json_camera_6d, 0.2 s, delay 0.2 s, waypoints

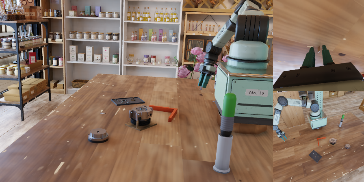R 392 -35 1738, -27 95 13, 42 24 -87, 26. Camera 430, 3 -97 -26
{"arm": {"position": [0.392, -0.035, 1.738], "rotation": [0.864, 0.184, 0.469, 0.422, 0.243, -0.873], "gripper": 0.026}}

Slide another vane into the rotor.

{"arm": {"position": [0.388, -0.036, 1.735], "rotation": [0.959, 0.216, 0.185, 0.127, 0.258, -0.958], "gripper": 0.026}}
